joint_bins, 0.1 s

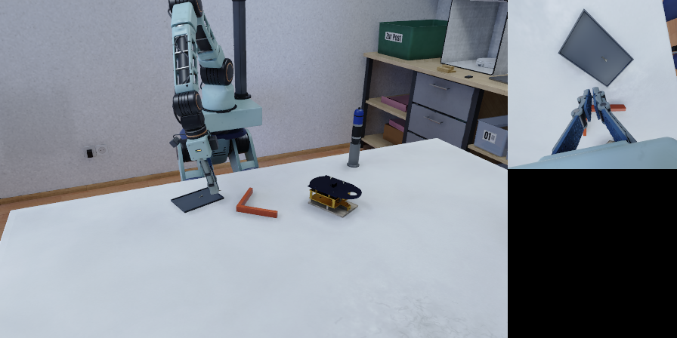R joints 38 39 16 104 3 42 -97, 483 -156 68, 4 21 -98, -94 35 4, 6. Torso joints 315. Base. Camera 1581 -430 663, -85 32 -43, 35 93 -1

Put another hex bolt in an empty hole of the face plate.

127 130 128 123 141 137 147 0 128 128 128 128
